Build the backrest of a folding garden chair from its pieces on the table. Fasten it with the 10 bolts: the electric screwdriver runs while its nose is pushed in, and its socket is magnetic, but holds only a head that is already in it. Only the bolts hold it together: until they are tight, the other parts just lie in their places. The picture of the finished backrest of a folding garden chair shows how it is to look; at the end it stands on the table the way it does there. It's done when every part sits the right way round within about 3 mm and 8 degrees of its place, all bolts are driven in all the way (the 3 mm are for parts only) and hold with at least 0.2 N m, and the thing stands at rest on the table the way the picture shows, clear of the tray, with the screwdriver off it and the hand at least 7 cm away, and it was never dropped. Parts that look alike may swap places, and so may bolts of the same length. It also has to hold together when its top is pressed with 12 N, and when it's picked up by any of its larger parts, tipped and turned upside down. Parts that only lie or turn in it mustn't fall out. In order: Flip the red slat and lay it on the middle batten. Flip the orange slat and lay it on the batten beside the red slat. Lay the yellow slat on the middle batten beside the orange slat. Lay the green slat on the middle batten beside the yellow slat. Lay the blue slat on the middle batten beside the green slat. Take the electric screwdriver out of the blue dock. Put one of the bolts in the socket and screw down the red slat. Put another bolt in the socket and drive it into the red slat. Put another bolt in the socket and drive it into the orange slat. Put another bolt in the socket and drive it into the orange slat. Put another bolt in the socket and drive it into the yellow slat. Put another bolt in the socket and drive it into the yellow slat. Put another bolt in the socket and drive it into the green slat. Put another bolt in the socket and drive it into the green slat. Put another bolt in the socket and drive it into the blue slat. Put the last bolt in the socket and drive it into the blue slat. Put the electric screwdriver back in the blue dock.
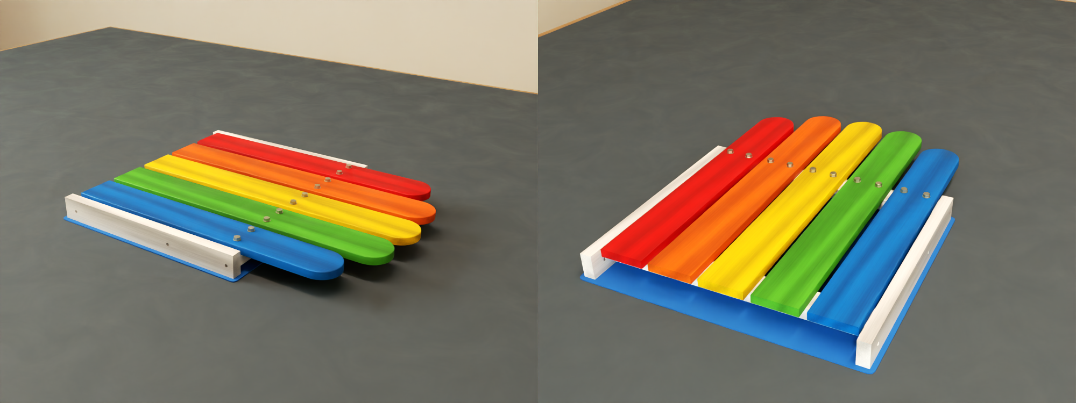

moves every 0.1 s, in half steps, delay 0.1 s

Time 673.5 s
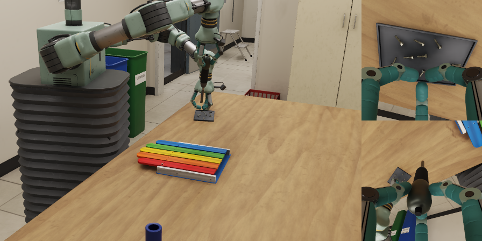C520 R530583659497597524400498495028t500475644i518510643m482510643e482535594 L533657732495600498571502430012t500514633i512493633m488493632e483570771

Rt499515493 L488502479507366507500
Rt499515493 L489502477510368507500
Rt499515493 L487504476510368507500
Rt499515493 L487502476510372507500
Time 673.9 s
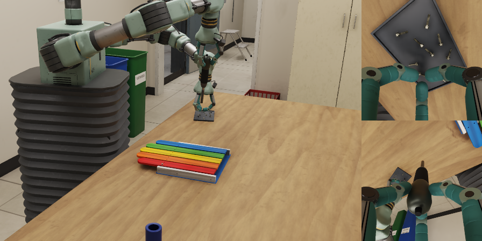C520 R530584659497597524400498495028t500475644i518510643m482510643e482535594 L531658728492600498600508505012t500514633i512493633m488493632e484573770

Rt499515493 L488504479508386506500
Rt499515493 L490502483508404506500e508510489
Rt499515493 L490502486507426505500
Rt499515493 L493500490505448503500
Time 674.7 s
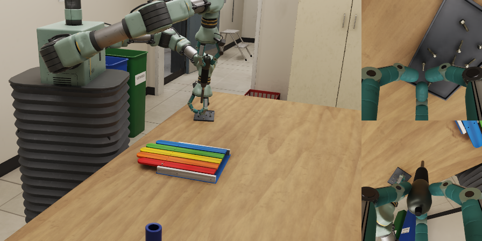C520 R530584658497597524400498495028t500475644i518510643m482510643e482535594 L529660724490599496561509579012t500514633i512493633m488493632e484576769

Rt499515493
Rt499515493
Rt499515493
Rt499515493
Rt499515493
Rt499515493
Rt499515493
Rt499515493
Rt499515493
Rt499515493
Rt499515493
Rt499515493
Rt499515493
Rt499515493i486492493m516488490
Rt499515493
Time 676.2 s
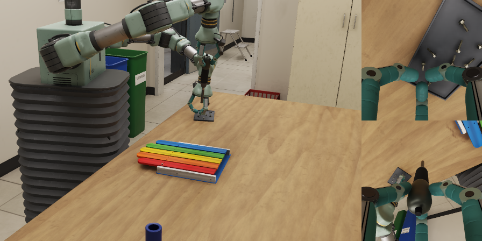C520 R530584659497597524400498495028t500475644i518510643m482510643e482535594 L529659724490599496561509579012t500514633i512493633m488493632e484576769

Rt499515493
Rt499515493
Rt499515493
Rt499515493
Rt499515493
Rt499515493
Rt499515493 L497498498500498500500
Rt499515493 L497504498
Rt499515493 L496510499500496500500
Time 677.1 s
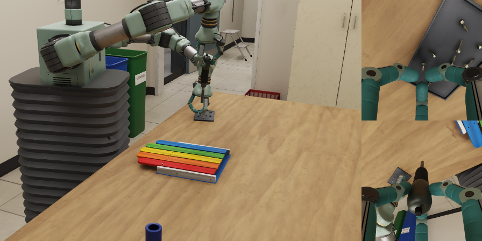C520 R530584658497597524400498495028t500475644i518510643m482510643e482535594 L529660723490599496561509579012t500514633i512493633m488493632e484576769

Rt499515493 L496514499501494498500
Rt499515493 L497516500
Rt499515493 L497516500
Rt499515493 L497512500
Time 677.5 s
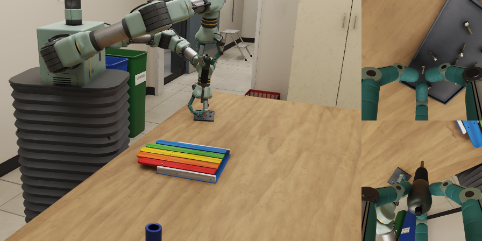C520 R530584659497597524400498495028t500475644i518510643m482510643e482535594 L529663724490599496558509581012t500514633i512493633m488493632e484578769

Rt499515493 L498508499
Rt499515493 L498504499
Rt499515493
Rt499515493
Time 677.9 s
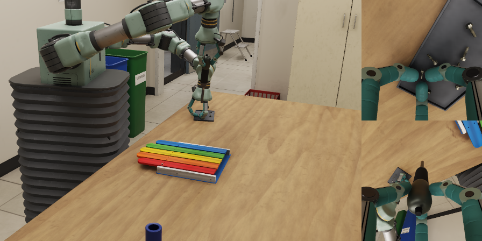C520 R530584658497597524400498495028t500475644i518510643m482510643e482535594 L529665724490599496558509581012t500514632i512493633m488493632e485579768

Rt499515493
Rt499515493
Rt499515493
Rt499515493 Lt500495500i495503500m504502500
Rt499515493
Rt499515493 Lt500495500m504502500
Rt499515493 Lt500496500i495503499m504502500
Rt499515493 Lt500496500m504502500
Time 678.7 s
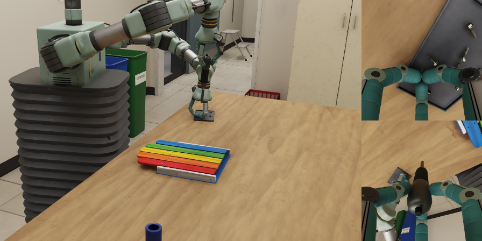C520 R530584659497597524400498495028t500475644i518510643m482510643e482535594 L529665724490599496558509581002t500509632i507496633m491495632e485579769

Rt499515493 Lt500501500i499500500m504502500
Rt499515493 L497496498t500499499i498502498m502501498
Rt499515493 L497494498t500496497i495503496m504503496
Rt499515493 L497490498
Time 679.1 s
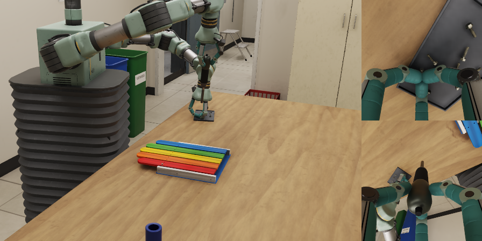C520 R530584658497597524400498495028t500475644i518510643m482510643e482535594 L529665724490599496558509581000t500509633i507496633m493496633e485579769

Rt499515493 L498482499m504502496
Rt499515493 L498476499i495504496
Rt499515493 L497466498
Rt499515493 L497464498
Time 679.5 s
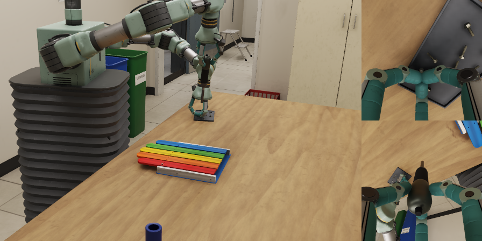C520 R530584659497597524400498495028t500475644i518510643m482510643e482535594 L529662724490599496558509581000t500508633i506496633m493496632e484577769

Rt499515493 L497466498
Rt499515493 L498476499
Rt499515493 L498484499
Rt499515493
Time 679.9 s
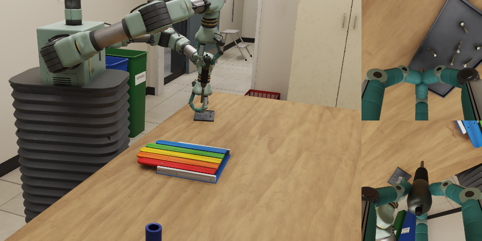C520 R530584658497597524400498495028t500475644i518510643m482510643e482535594 L529657724490599496558509581000t500508633i506496633m493496632e484575770

Rt499515493
Rt499515493
Rt499515493i485493492
Rt499515493
Rt499515493
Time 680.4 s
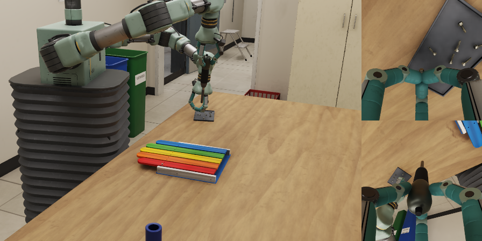C520 R530584659497597524400498495028t500475644i518510643m482510643e482535594 L529657724490599496558509581000t500508633i506496633m493496632e484575770

Rt499515493i486492492
Rt499515493
Rt499515493
Rt499515493
Rt499515493
Rt499515493
Rt499515493
Rt499515493
Rt499515493
Rt499515493
Rt499515493
Rt499515493 L497492498500504500500
Rt499515493 L498486496497512500500
Rt499515493 L496480492492532497500
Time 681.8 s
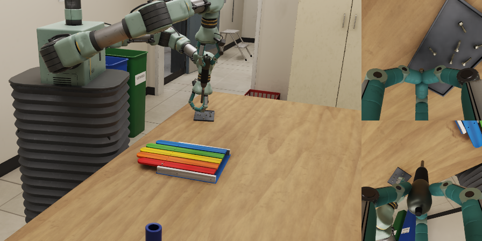C520 R530584659497597524400498495028t500475644i518510643m482510643e482535594 L529657724490599496559509580000t500508633i506496633m493496632e484574770

Rt499515493 L496476488489552495500
Rt499515493 L496474482484580488500
Rt499515493 L495472479480600486500
Rt499515493 L495476477478618482500
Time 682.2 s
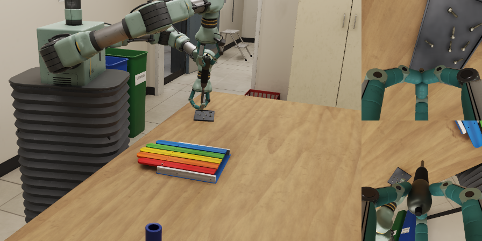C520 R530584659497597524400498495028t500475644i518510643m482510643e482535594 L529653721492599492584511553000t500508633i506496633m493496632e483572771

Rt499515493 L495478472476626478500
Rt499515493 L494478467475630473500
Rt499515493 L495474462473630469500i495505496
Rt499515493 L494472454472626460500e488498514
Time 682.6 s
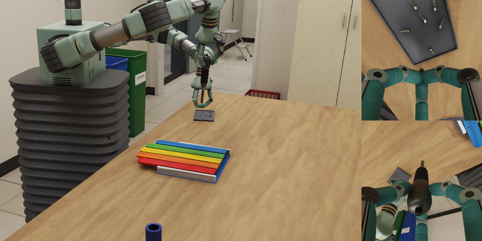C520 R530584658497597524400498495028t500475644i518510643m482510643e482535594 L528649716496598482598500478000t500508633i506496633m493496632e481572774

Rt499515493 L494470447468624455500
Rt499515493 L492470438465620446500
Rt499515493 L492470433462616439500
Rt499515493 L490472424462610429500
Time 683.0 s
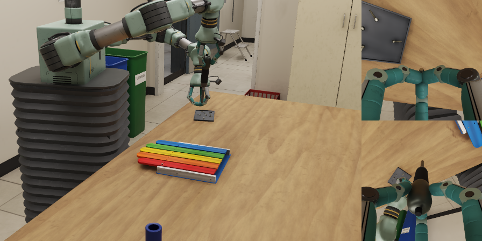C520 R530584658497597524400498495028t500475644i518510643m482510643e483535593 L528645706503593463551467421000t500508633i506496633m493496632e477573777

Rt499515493 L489472419462602422500
Rt499515493 L489476411461594413500
Rt499515493m517488489 L490480407462586409500
Rt499515493 L493486409464574413500
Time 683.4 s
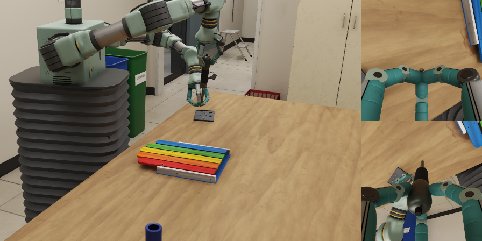C520 R530584659497597524400498495028t500475644i518510643m482510643e483535593 L527640691513577437475441423000t500508633i506496633m493496632e474581780

Rt499515493 L494492415468560421500
Rt499515493 L497498429475542438500
Rt499515493 L497502442482528453500
Rt499515493 L500504458490514473500
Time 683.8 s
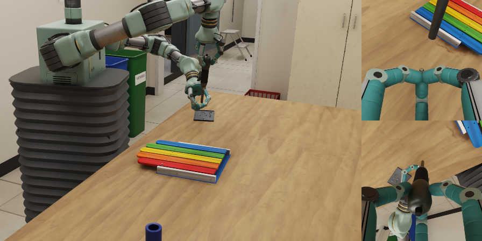C520 R530584658497597524400498495028t500475644i518510643m482510643e483535593 L527638676519556419427453450000t500508633i506496633m493496632e473591778

Rt499515493i486491492 L498504472495506487500e513518485
Rt499515493 L499502484
Rt499515493
Rt499515493
